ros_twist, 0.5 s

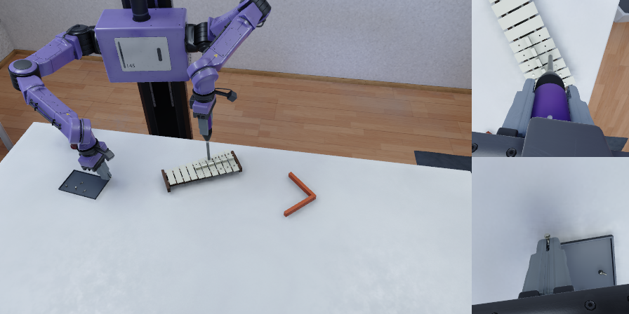R 574 -104 44, 0 14 -99, 94 -34 -5, 2. L 499 252 191, 0 -2 -100, -97 26 0, 37. Base. Camera 1466 340 1040, -70 1 -72, 2 100 -1

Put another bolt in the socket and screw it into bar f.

right_twist: {linear: {x: -0.010, y: 0.248, z: 0.029}, angular: {x: 0.69, y: -0.13, z: 0.33}}
right_gripper: {position: 0.000}
left_twist: {linear: {x: -0.005, y: -0.003, z: -0.001}, angular: {x: 0.00, y: 0.00, z: 0.00}}
left_gripper: {position: 0.029}
cmd_vel: {linear: {x: 0.000, y: 0.000}, angular: {z: 0.000}}
